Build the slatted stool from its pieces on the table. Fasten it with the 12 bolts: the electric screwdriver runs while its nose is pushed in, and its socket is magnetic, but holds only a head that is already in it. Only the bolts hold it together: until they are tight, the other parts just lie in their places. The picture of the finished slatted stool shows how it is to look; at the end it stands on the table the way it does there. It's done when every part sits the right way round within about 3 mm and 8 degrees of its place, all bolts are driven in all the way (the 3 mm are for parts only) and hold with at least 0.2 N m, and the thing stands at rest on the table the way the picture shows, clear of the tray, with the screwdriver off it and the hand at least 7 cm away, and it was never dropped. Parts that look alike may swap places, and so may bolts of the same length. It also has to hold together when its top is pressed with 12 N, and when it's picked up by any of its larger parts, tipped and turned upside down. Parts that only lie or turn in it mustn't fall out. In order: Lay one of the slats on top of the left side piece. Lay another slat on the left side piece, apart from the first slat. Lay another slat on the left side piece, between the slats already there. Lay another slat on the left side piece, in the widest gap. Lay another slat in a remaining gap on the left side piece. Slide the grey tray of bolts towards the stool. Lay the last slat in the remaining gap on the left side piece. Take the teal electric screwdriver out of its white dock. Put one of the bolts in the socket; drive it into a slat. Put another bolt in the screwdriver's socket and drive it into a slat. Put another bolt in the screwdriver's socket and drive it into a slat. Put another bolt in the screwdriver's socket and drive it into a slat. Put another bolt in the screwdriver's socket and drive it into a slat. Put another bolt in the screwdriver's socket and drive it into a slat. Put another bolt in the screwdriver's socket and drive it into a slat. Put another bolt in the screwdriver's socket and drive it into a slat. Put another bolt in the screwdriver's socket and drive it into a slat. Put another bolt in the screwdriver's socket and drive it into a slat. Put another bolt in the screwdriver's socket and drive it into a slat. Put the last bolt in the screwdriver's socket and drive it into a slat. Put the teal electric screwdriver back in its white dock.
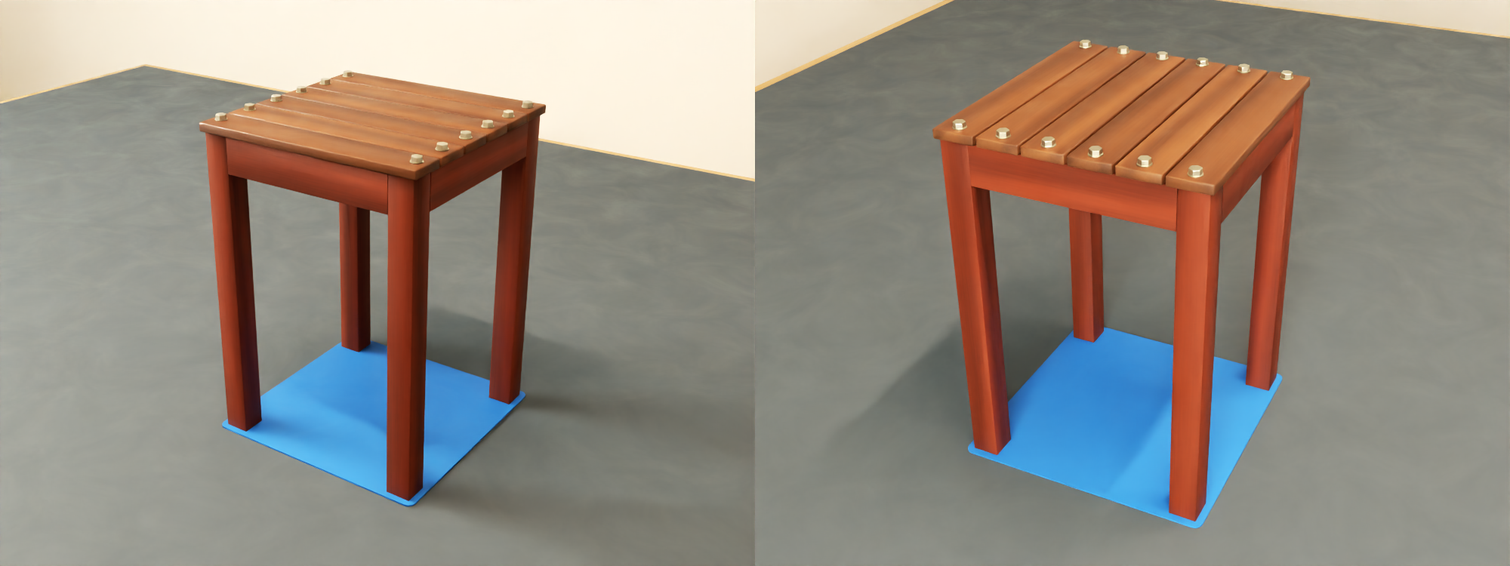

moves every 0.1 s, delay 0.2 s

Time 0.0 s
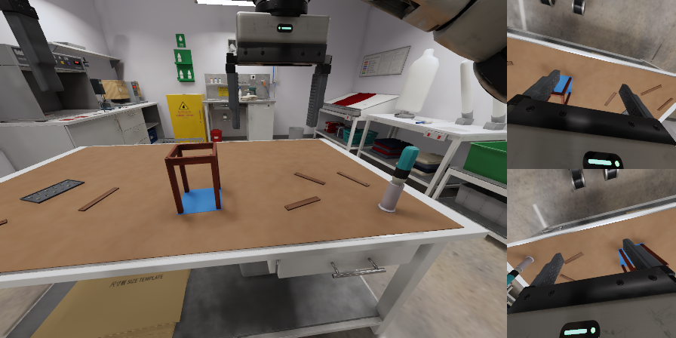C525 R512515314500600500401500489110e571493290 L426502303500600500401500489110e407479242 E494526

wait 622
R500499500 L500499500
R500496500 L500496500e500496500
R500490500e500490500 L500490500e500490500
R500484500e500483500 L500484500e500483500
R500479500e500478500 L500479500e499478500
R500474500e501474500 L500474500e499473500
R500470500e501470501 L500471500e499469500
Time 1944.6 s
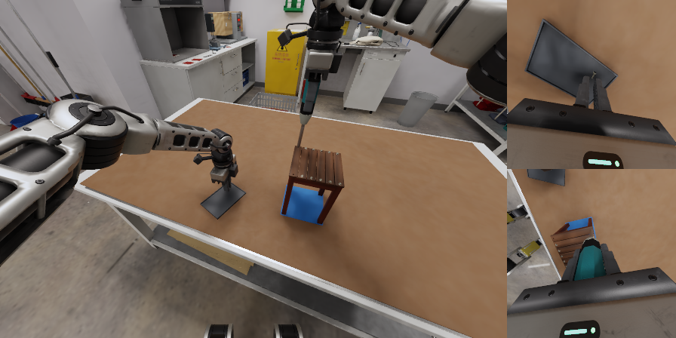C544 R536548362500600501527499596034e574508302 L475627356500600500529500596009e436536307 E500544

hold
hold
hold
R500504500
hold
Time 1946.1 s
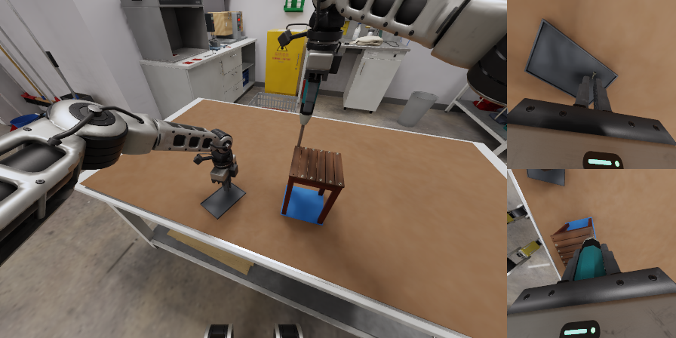C544 R536549362500600501527499596034e575508302 L475627356500600500529500596009e436535307 E500544

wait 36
L500502500500501501500
L501507501500505501500
L501513501500509500500
L500512501500508500500
L500506500500504500500
hold
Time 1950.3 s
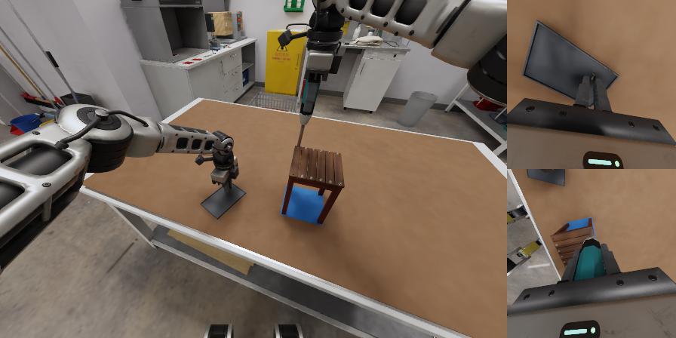C544 R536549362500600501527499596034e575508302 L475631356500600500537500593009e438539307 E500544

L500501500
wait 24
L500501500500500500491
R500504501
R500505501
hold
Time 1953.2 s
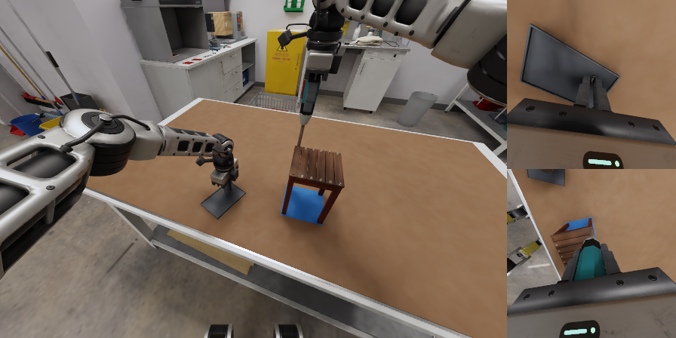C544 R536549362500600501527499596034e575508302 L475631356500600500539500592002e438539307 E500544

R500505500
hold
R500505500
hold
R500505501
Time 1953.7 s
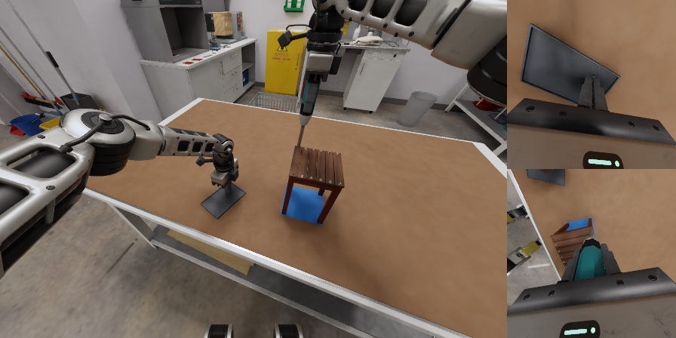C544 R536549362500600501527499596034e575508302 L475631356500600500539500592002e438539307 E500544

R500506501 L500499501
L500496501
L501490501
R500505500 L501486501
L500485501
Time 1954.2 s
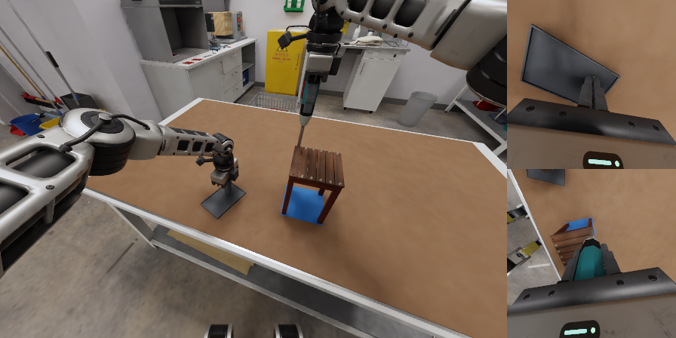C544 R536549362500600501527499596034e575508302 L475630356500600500539500592002e437537307 E500544

L499485500
L499487499
L500490499499504500500
L500495500499520500500
L500499501500536500500
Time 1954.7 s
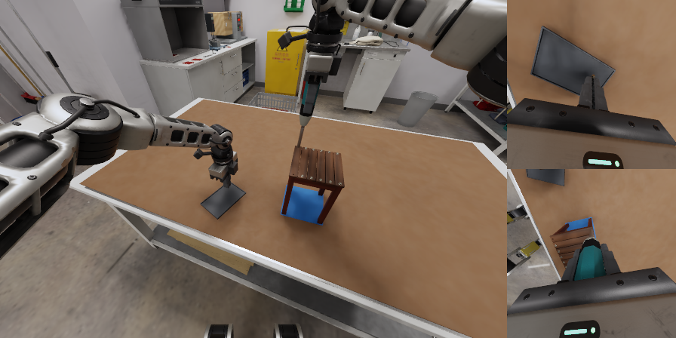C544 R536550362500600501527499596034e575508302 L475622356500600500541500591002e435532307 E500544

L500501501500544500500
L500500500500545500500
L500500500500544500500
L501500500500544500500
L500500501500545500500
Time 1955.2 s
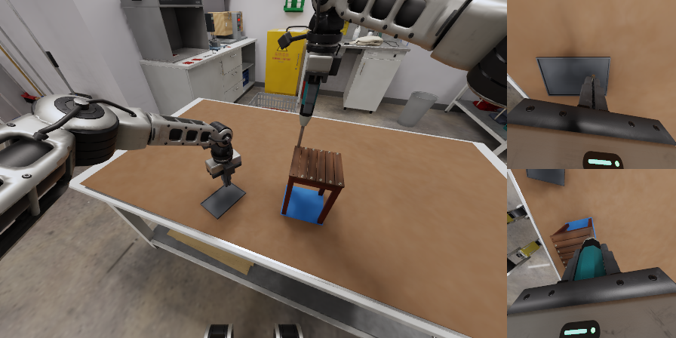C544 R536550362500600501526499597034e575509302 L475621356500600500592500539002e434534307 E500544

L500500501500545500500
L499501500500544500500
L500501500500544499500
L500500501500545500500
L501500501500541500500
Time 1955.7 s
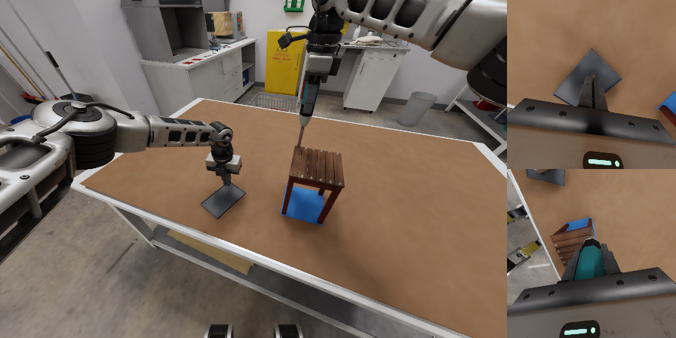C544 R536550362500600501527499596034e575508302 L475621356500600500594500466002e432536307 E500544

L503499500501526498500
L505497499501511496500
L509492498502505492500
L513489497502506489500
L516486497503508487500
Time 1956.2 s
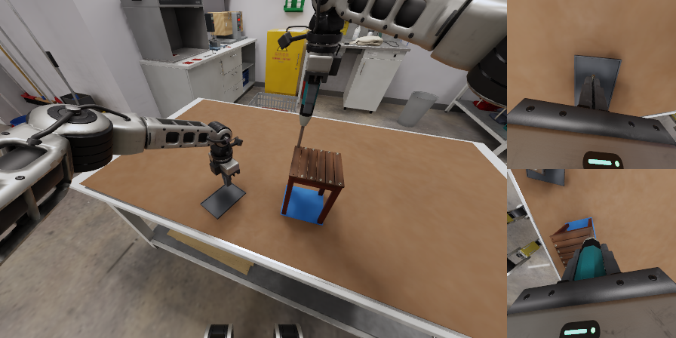C544 R536550362500600501527499596034e575509302 L477620356504600501566498425002e429536306 E500544

L519484497503509485500
L519483496503509484500
L519484495503510484500
L519483495503510484500
L518483495504509484500
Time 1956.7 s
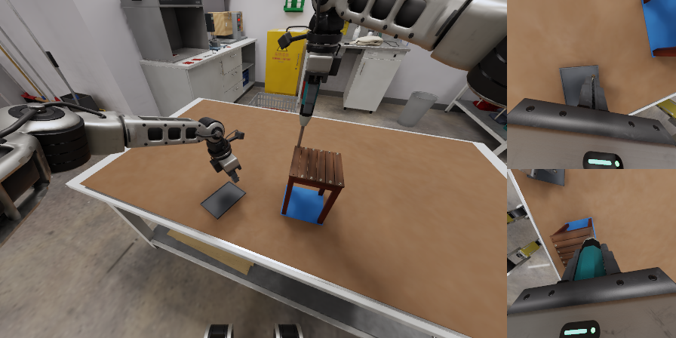C544 R536550362500600501527499596034e575509302 L486612354530595504552487415002e420536304 E500544

L518482495504509484500
L519483495503510485500
L519482495503510485500
L518482494503509484500
L518481494504509484500
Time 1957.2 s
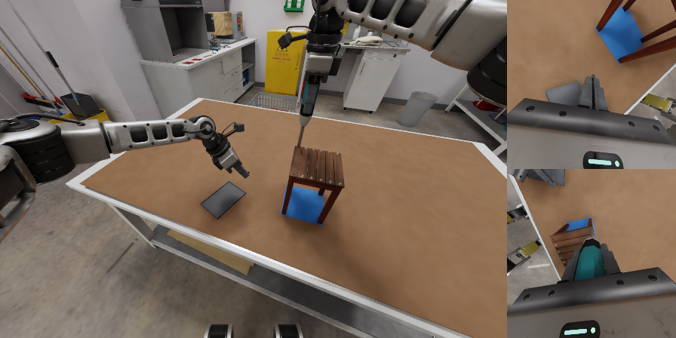C544 R536550362500600501527499596034e575508302 L496602351557582502530481407002e414541301 E500544

L517482494504510484500
L517482494503510484500
L517482495503509484500
L517482494503509485500
L517481494504510485500
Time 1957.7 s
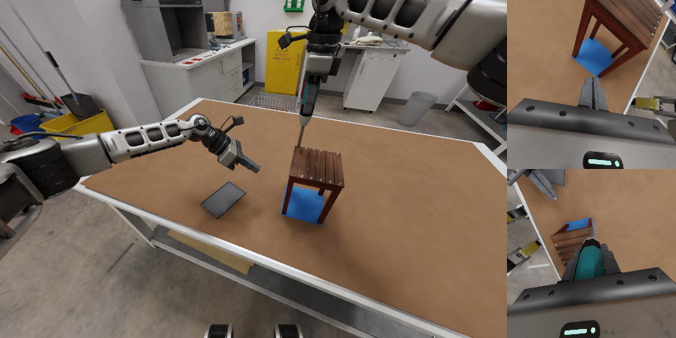C544 R536550362500600501527499596034e575508302 L505592348578562495508482402002e414549299 E500544

L517481493504510484500
L517481494503509484500
L517481494503509484500
L517481494504509484500
L518485493503509486500
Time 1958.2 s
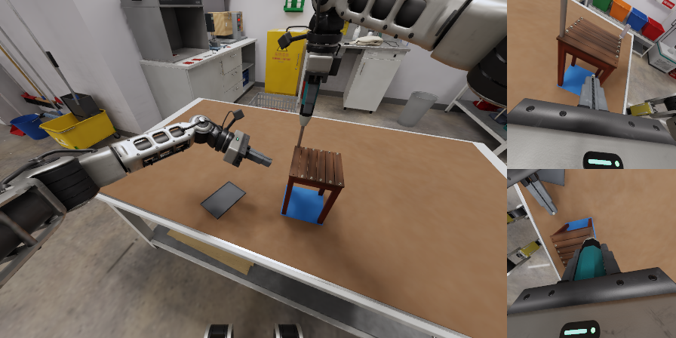C544 R536550362500600501527499596034e575508302 L514582344591538483486489402002e419557298 E500544

L519489493502508488500
L521497493502505491500
L521503494502503494500
L518507495
L514508496
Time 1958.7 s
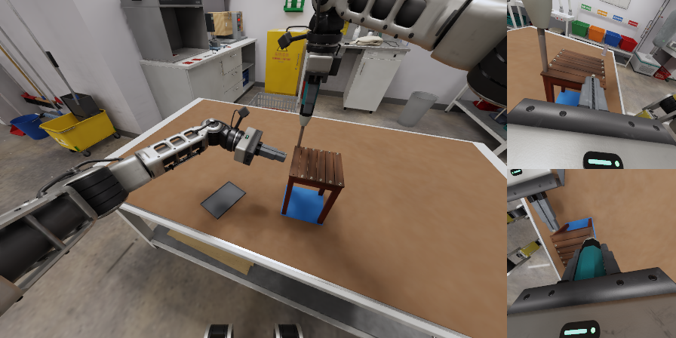C544 R536550362500600501527499596034e575509302 L525576340594518472471500404002e430562299 E500544

L508507498e504500502
L503505499
L500504500
L500503500
L500503500
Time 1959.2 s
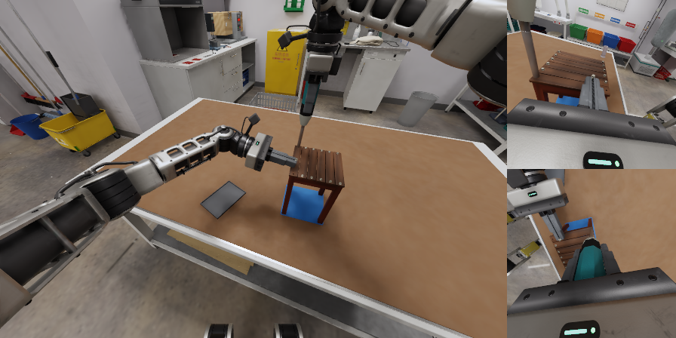C544 R536549362500600501527499596034e575508302 L529579339594518472471500404002e432563299 E500544

hold
hold
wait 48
R500503500
R500502500
R500501500
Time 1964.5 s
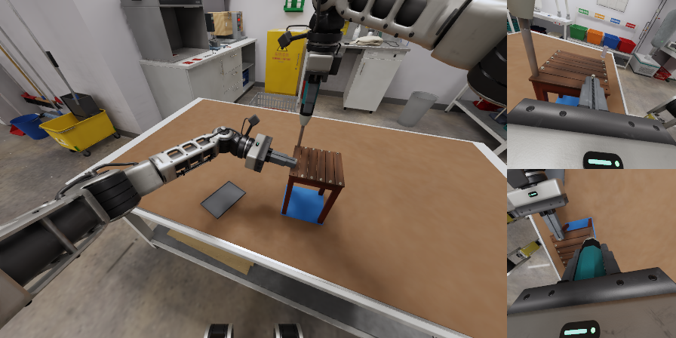C544 R536549362500600502527498596034e575508302 L529579339594517472471500404002e432563299 E500544

R499500500
R499498500
R499496500
R500491499
R499483496
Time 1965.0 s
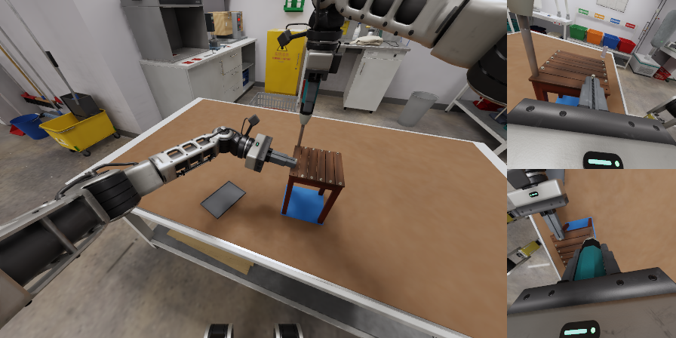C544 R536548362501600501527499596034e574508302 L529579339594517471471500404002e432563299 E500544

R498480492 L499503500500500501500
R495481484
R492484475
R489489467499500500500
R489495464
